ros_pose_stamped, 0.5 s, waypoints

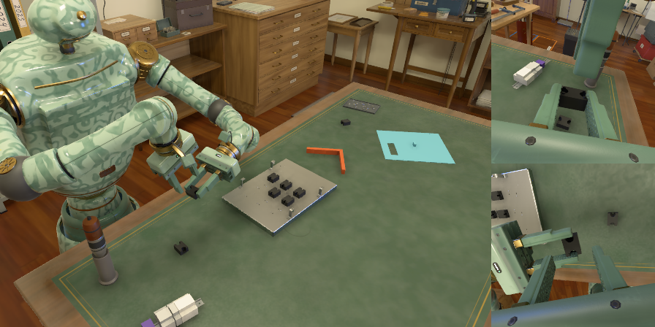R 562 -17 219, 0 31 -95, 0 -95 -31, 49. L 563 6 174, 0 -95 -31, -100 0 1, 32. Base. Camera 1135 -507 775, -51 65 -57, 79 62 -1
right_pose: {position: {x: 0.5622, y: -0.0173, z: 0.2191}, orientation: {x: -0.988, y: 0.002, z: -0.001, w: 0.156}}
right_gripper: {position: 0.0494}
left_pose: {position: {x: 0.5633, y: 0.0062, z: 0.1738}, orientation: {x: 0.574, y: -0.569, z: 0.415, w: 0.417}}
left_gripper: {position: 0.0317}
base: {forward: 0.0000, left: 0.0000, turn_left: 0.000}

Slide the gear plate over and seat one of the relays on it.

right_pose: {position: {x: 0.5646, y: -0.0011, z: 0.1764}, orientation: {x: -0.988, y: 0.003, z: 0.006, w: 0.156}}
right_gripper: {position: 0.0395}
left_gripper: {position: 0.0214}
